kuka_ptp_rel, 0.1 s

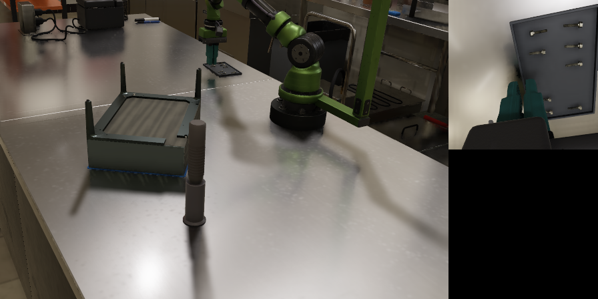R joints 60 57 -50 78 23 77 -42, 5 -514 40, 0 0 -100, -100 10 0, 8. Camera 977 1098 604, -49 -75 -44, -85 52 5

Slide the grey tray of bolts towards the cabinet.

PTP_REL {A1 -0.23, A2 0.61, A3 -0.59, A4 -0.17, A5 0.72, A6 0.23, A7 -0.39}
GRIP(8.9)
